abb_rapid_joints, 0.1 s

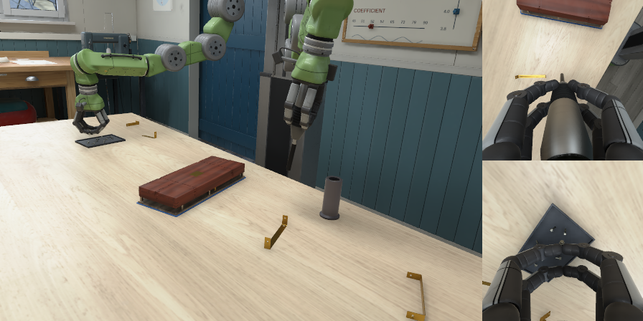R joints 7 25 40 29 34 -118 74, 610 -284 34, -5 -9 -99, 75 -67 2, 0, tips 18 -7 130, 18 6 131, -18 6 130, -18 -6 130. L joints 47 27 74 8 76 -157 49, 450 548 232, 1 -18 -98, -91 -42 7, 12, tips 19 15 144, 18 -13 144, -18 -13 145, -18 15 144. Torso joints 670. Base. Camera 1110 1116 423, -62 -71 -32, -76 64 5
T_ROB_R: MoveAbsJ [6.7,24.6,39.8,29.1,33.9,-117.8,74.4], vmax, fine, tool0;
T_ROB_R: g_MoveTo 0.0;
T_ROB_R: Set_thumb [18.4,-7.1,130.4];
T_ROB_R: Set_index [18.4,6.3,131.0];
T_ROB_R: Set_middle [-18.4,6.5,130.2];
T_ROB_R: Set_ring [-18.4,-6.3,129.8];
T_ROB_L: MoveAbsJ [47.1,27.4,74.1,7.8,75.6,-157.0,48.9], vmax, fine, tool0;
T_ROB_L: g_MoveTo 12.4;
T_ROB_L: Set_thumb [18.8,15.2,144.5];
T_ROB_L: Set_index [18.4,-13.2,144.0];
T_ROB_L: Set_middle [-18.4,-13.4,144.7];
T_ROB_L: Set_ring [-18.4,14.7,144.3];
Set_torso [669.9];
Set_base [0.0,0.0,0.0];

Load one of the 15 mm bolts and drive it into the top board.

T_ROB_R: MoveAbsJ [6.4,20.2,45.6,30.1,44.1,-122.0,70.0], vmax, fine, tool0;
T_ROB_R: Set_thumb [18.4,-5.8,129.0];
T_ROB_R: Set_index [18.4,3.3,129.7];
T_ROB_R: Set_middle [-18.4,3.2,128.6];
T_ROB_R: Set_ring [-18.4,-4.1,128.5];
T_ROB_L: MoveAbsJ [44.0,28.9,70.0,8.5,80.9,-157.9,52.0], vmax, fine, tool0;
T_ROB_L: g_MoveTo 0.0;
T_ROB_L: Set_thumb [17.9,-0.2,136.9];
T_ROB_L: Set_index [21.4,10.8,131.0];
T_ROB_L: Set_middle [-15.4,11.6,131.7];
T_ROB_L: Set_ring [-15.4,-11.2,130.4];
Set_torso [674.0];
Set_base [-0.1,-0.1,0.0];
